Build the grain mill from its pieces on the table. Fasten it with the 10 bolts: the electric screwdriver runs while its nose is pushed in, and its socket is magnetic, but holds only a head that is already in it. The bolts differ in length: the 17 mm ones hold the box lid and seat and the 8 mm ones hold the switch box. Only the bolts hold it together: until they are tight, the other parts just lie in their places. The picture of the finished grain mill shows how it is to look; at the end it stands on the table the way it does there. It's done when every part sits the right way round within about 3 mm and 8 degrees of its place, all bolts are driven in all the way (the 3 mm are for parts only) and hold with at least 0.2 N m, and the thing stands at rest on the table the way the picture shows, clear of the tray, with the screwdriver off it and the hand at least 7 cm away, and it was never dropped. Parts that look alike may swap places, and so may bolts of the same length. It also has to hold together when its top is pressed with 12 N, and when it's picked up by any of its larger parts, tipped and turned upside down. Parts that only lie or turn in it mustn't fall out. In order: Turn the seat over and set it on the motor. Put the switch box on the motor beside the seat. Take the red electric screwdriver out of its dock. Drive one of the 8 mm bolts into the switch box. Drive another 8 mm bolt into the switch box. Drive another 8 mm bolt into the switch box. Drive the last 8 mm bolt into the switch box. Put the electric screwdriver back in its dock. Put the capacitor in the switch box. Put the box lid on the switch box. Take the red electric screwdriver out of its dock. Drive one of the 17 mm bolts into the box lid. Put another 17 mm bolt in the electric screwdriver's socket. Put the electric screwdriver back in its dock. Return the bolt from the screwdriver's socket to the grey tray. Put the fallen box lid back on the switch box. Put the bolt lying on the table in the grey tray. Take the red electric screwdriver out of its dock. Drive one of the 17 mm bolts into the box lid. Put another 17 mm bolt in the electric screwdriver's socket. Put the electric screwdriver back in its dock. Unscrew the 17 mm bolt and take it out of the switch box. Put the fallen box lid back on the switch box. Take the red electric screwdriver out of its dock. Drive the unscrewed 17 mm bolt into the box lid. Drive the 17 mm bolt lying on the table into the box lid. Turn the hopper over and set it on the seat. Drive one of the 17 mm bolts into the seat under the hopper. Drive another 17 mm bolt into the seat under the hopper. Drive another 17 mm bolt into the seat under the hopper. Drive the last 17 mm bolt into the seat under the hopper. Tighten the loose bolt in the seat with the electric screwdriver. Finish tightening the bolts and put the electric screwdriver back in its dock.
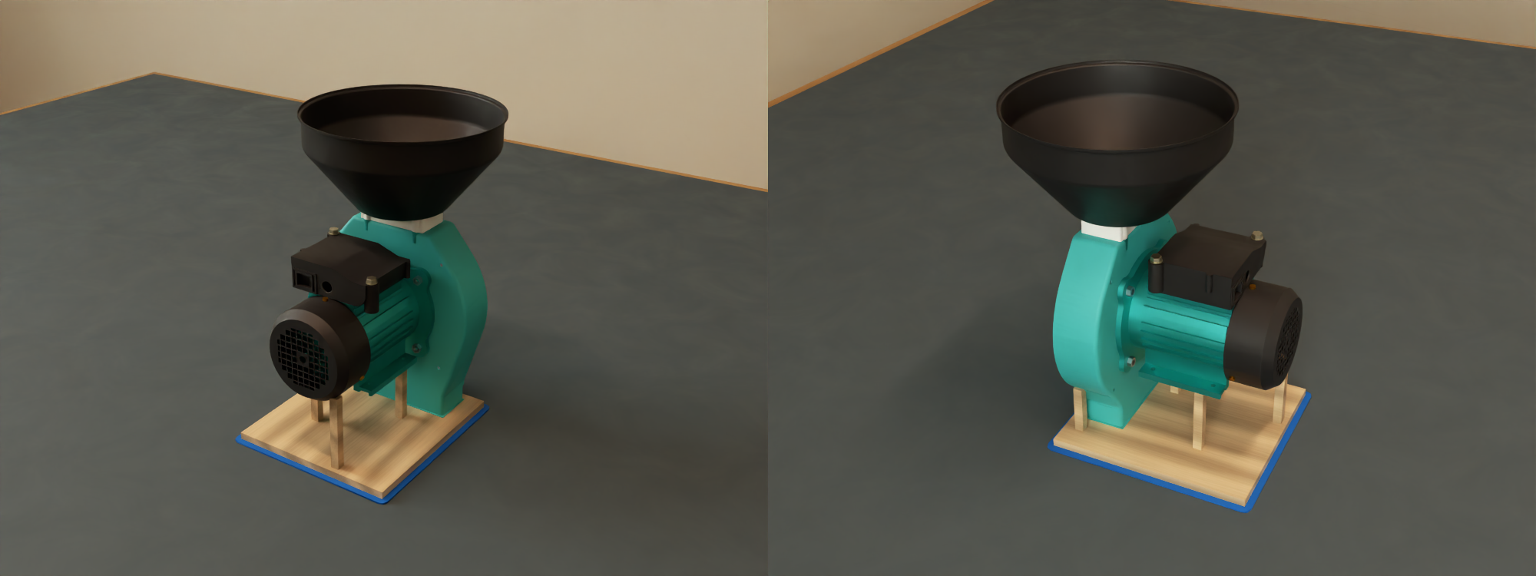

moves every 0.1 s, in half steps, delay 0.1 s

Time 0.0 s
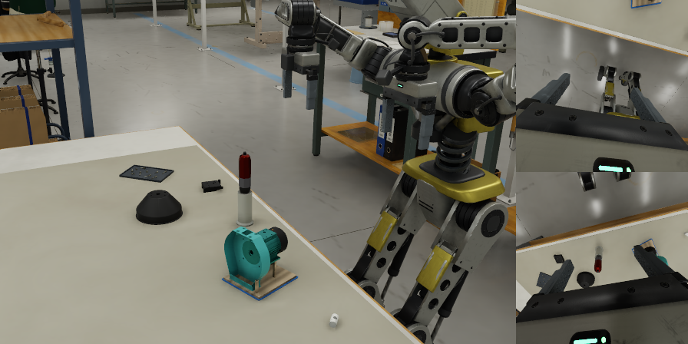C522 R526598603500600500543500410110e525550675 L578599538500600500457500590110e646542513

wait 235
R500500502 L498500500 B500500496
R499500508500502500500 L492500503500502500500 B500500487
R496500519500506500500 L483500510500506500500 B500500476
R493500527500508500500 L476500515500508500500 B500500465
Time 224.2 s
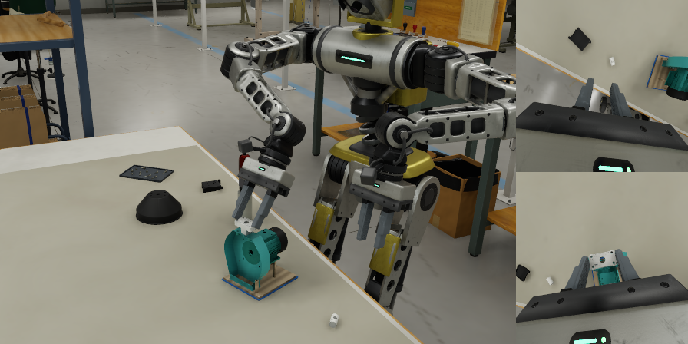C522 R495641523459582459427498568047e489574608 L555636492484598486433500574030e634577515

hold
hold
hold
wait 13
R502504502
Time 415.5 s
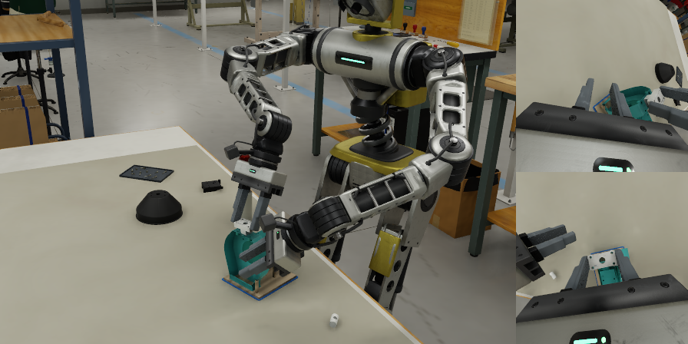C522 R494643523470589465429503570047e489576608 L494653499428564526499461592030e595603519

R500502498499502508500
R500502500499500508500
R500504500
R502506500500500504500
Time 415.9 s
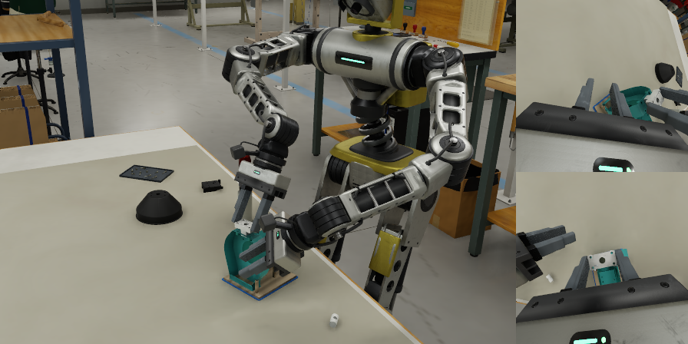C522 R494644523465587465429499570047e490576607 L494653499428564526499461592030e595603519

R502508500
R502510500500500502500
R500510500
R500510500
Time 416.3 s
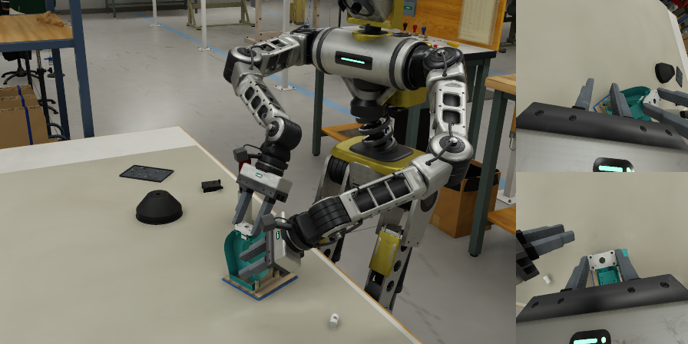C522 R495646523463586465429498570047e491577607 L494653499428564526499461592030e595603519

hold
R500508500
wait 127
R500506500
hold
R500504500
R500502500
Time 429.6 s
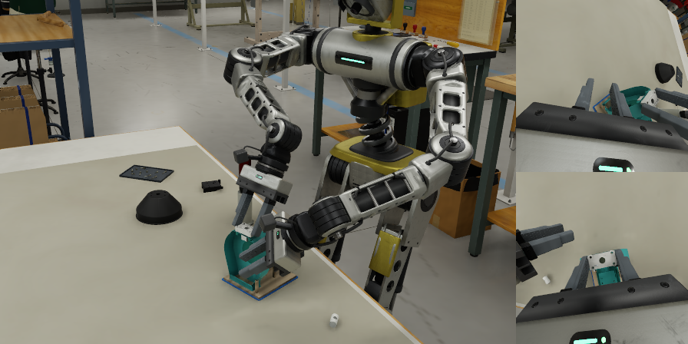C522 R495646523463586465429498570047e491577607 L494653499428564526499461592030e595603519

hold
hold
hold
R500502500500500500514
R500502500500500500510
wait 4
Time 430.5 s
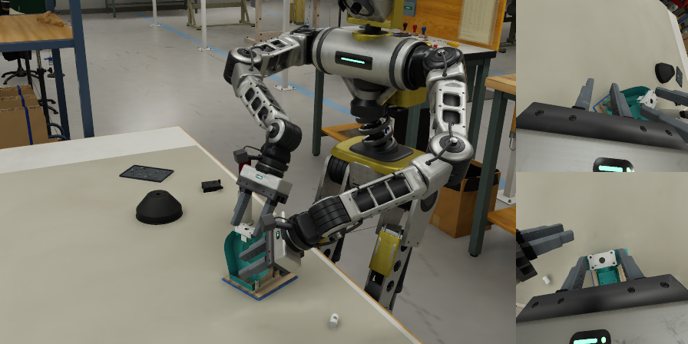C522 R495646523463586465429498570057e491577607 L494653499428564526499461592030e595603519

hold
R502498500
R504492504
R507482505
R507474507
R511468511e495472505
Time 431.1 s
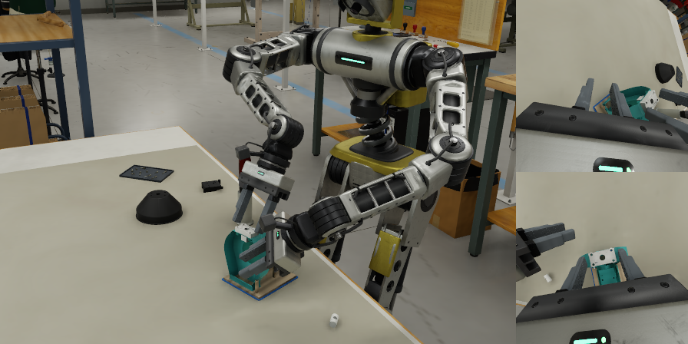C522 R496644524463586465429498570057e491576607 L494653499428564526499461592030e595603518

R511468511 Le500500502
R509474507e496480504
R505484505
R500488502
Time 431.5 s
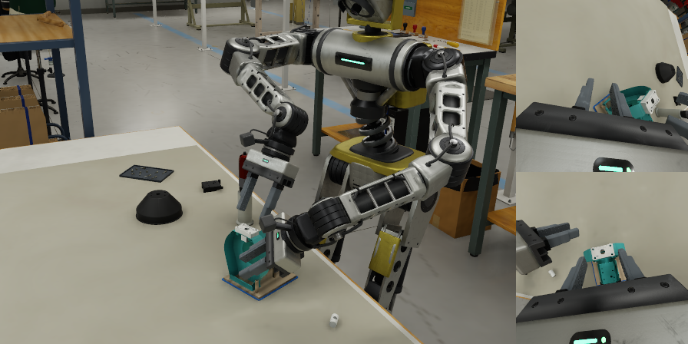C522 R498637526463586465429498570057e489570608 L494653498428564526499461592030e596604518

hold
hold
hold
hold
hold
